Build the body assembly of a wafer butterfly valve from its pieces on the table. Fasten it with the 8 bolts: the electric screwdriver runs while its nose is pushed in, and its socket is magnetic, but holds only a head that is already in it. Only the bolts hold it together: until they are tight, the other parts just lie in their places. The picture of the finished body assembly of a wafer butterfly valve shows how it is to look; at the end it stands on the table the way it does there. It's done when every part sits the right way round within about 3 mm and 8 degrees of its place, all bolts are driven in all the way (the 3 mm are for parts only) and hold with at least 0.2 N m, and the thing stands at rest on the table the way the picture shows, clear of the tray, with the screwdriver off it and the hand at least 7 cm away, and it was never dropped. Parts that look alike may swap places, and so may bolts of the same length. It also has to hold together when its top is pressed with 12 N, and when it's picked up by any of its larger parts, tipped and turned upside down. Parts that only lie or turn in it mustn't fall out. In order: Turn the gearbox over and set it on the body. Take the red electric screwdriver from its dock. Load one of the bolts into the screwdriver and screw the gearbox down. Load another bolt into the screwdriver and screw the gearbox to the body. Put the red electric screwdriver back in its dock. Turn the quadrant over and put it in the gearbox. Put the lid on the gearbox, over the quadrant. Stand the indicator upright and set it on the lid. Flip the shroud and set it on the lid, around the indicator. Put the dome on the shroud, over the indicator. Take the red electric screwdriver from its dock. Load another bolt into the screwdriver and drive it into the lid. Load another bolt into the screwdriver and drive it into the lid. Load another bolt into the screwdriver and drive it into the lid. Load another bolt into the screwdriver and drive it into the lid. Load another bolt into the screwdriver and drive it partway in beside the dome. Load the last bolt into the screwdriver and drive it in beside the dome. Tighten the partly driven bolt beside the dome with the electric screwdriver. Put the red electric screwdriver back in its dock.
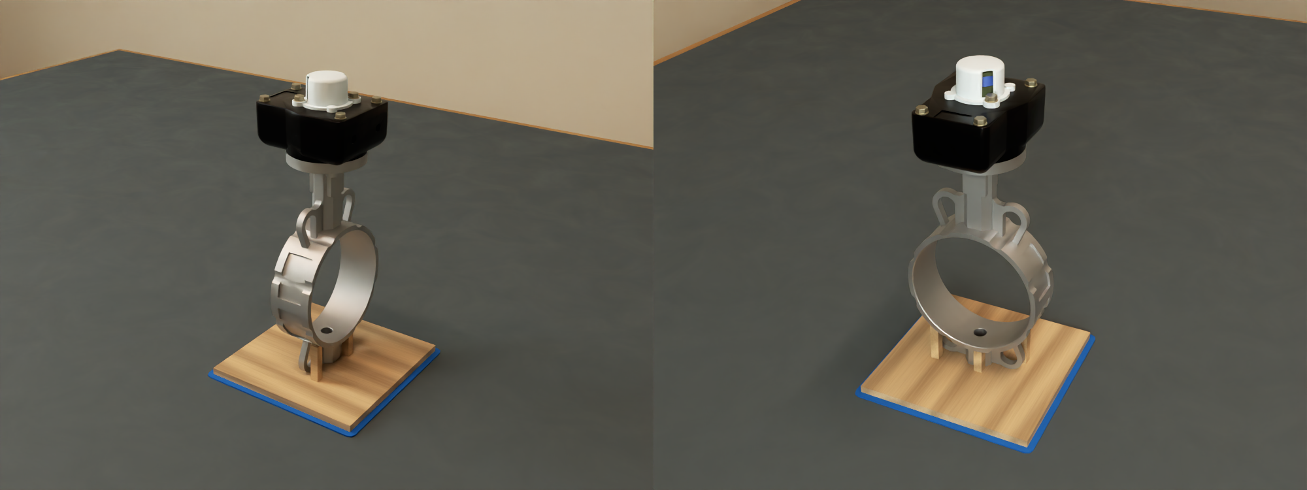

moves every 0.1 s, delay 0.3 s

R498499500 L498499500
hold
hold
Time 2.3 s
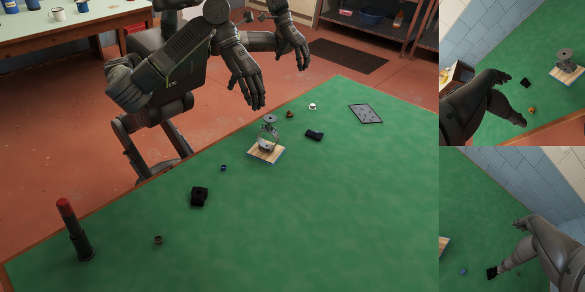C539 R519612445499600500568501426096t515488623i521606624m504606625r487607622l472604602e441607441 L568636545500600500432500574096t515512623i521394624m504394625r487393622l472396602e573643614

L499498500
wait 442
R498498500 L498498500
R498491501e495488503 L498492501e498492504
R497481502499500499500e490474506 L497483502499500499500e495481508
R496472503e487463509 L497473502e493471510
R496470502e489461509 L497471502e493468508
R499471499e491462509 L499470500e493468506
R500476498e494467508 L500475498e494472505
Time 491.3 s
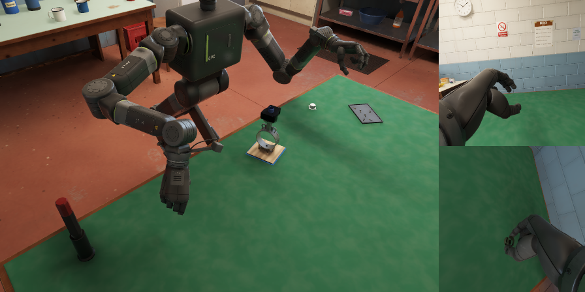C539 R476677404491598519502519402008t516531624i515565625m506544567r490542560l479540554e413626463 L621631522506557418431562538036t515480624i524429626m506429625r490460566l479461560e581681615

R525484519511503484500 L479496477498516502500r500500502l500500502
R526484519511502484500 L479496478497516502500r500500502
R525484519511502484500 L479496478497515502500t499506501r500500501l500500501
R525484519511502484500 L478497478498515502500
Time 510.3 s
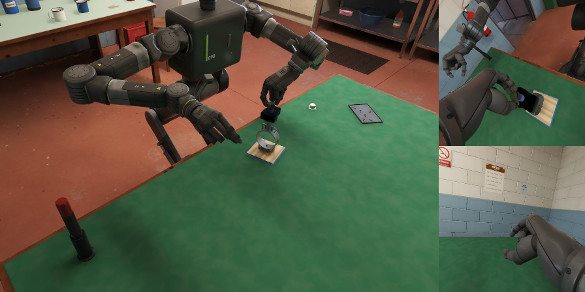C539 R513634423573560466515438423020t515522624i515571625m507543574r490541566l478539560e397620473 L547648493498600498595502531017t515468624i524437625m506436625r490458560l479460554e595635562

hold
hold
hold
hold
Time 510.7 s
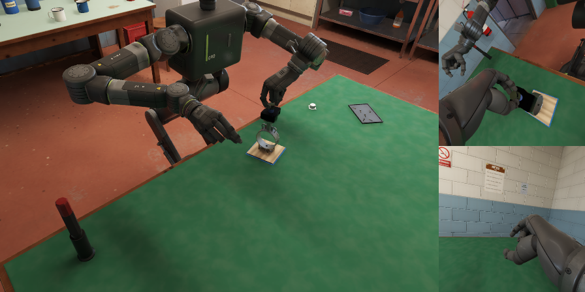C539 R513634423573560466515438423020t515522624i515571625m507543574r490541566l478539560e397620473 L547650493498600497595503532017t515468624i524437625m506436625r490458560l479460554e596637564

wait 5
L500500501
L500501501
L500502502t501496499
L500502502
hold
L499501501
hold
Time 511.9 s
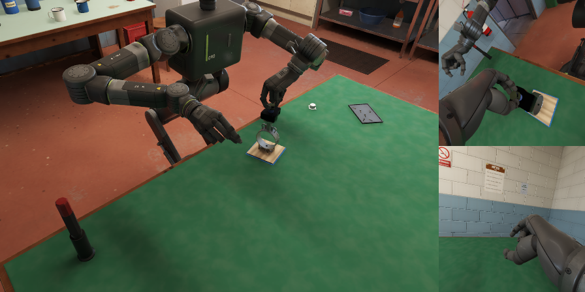C539 R513634423573560466515438423020t515522624i515571625m507543574r490541566l478539560e397620473 L547650493498600497595503532017t515468624i524437625m506436625r490458560l479460554e596637564

L500500502
hold
hold
L500499501
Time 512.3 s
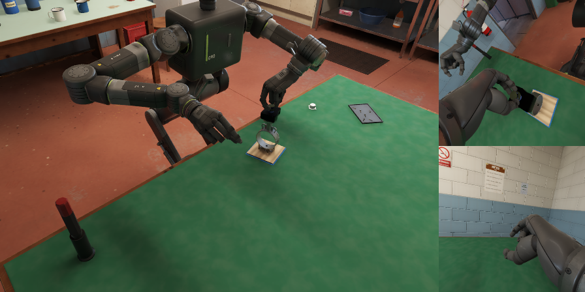C539 R513634423573560466515438423020t515522624i515571625m507543574r490541566l478539560e397620473 L547651493498600497595503532017t516468624i524437625m506436625r490458560l479460554e596638564

hold
hold
hold
Lt500496499
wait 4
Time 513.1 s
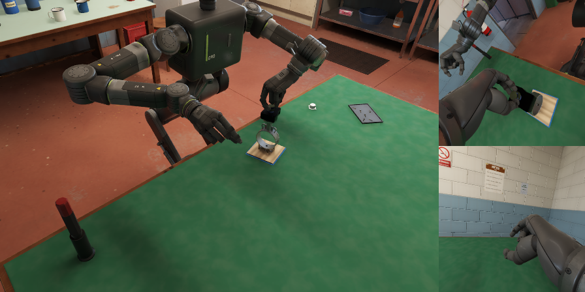C539 R513634423573560466515438423020t515522624i515571625m507543574r490541566l478539560e397620473 L547651493498600497595503532017t516468624i524437625m506436625r490458560l479460554e596638564

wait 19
L500500502
L500502502500501499500
L500504501
L500504501
L500504501
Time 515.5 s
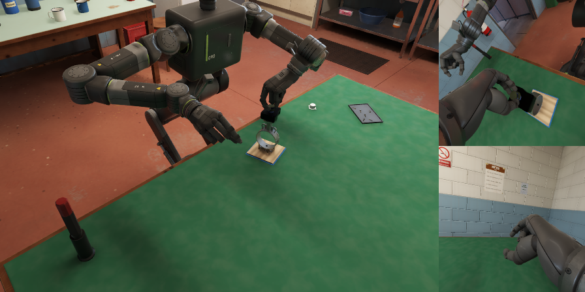C539 R513634423573560466515438423020t515522624i515571625m507543574r490541566l478539560e397620473 L547652493498600497595503532017t515468624i524437625m506436625r490458560l479460554e596638564

hold
hold
hold
hold
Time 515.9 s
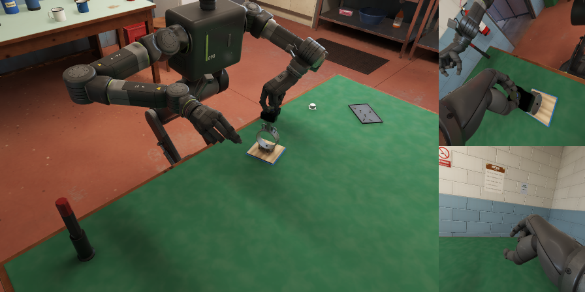C539 R513634423573560466515438423020t515522624i515571625m507543574r490541566l478539560e397620473 L547654493499600497595502531017t515468624i524437625m506436625r490458560l479460554e596639564

hold
hold
hold
hold
hold
hold
hold
Lt501496499
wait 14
Lt500496499
hold
hold
hold
hold
hold
hold
Lt500499500i500501500m500501500
Lt500501500i500499500m500499500
Lt500501500
Lt500502500i500498500m500498500
Lt500502500i500497500m500497500
Lt500504500i500496500m500496500
Lt500505500i500496500m500495500r500500502l500500502
Lt500505500i500497500r500502503
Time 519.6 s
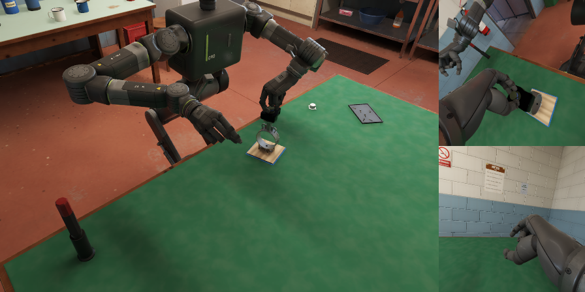C539 R513634423573560466515438423020t515522624i515571625m507543574r490541566l478539560e397620473 L547654493499600497595502531020t515470624i524435625m506435625r490458560l479460554e596639564

Li500498500r500502504
Ll500500502
L500495501t500502500r500500502
L500489501r500500502l500500502
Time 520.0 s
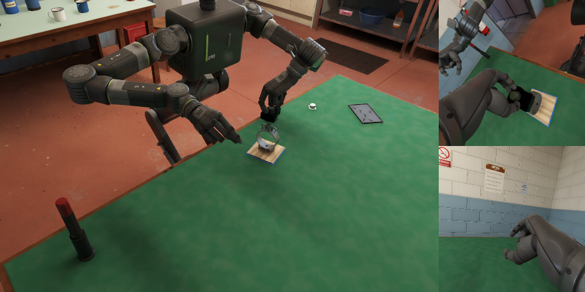C539 R513634423573560466515438423020t515522624i515571625m507543574r490541566l478539560e397620473 L547654493499600497595502531029t515475624i524431625m506430625r490459561l478460555e596639564

L500481501l501501503
L500475501
L500474501
L500477501e501484495
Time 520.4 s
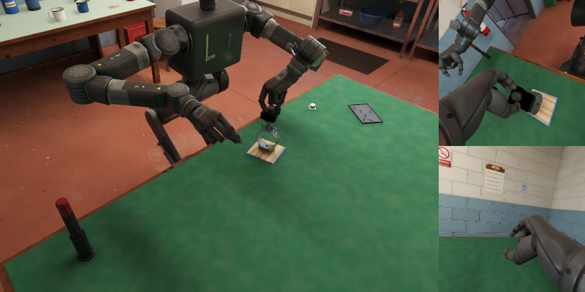C539 R513634423573560466515438423020t515522624i515571625m507543574r490541566l478539560e397620473 L547651493499600497595502531032t515477624i524430625m506429625r490460565l478460558e596638564

L500485502
hold
hold
hold
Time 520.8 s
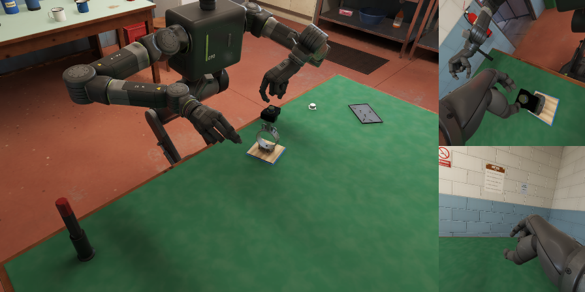C539 R513634423573560466515438423020t515522624i515571625m507543574r490541566l478539560e397620473 L547642493499600497595502531033t515477624i524430625m506429625r490460566l479461560e596632562

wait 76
L500498502t500502500i500498500m500498500
L502491503
L504484507
L513490517500498500500t500501501
L522503529500496500500
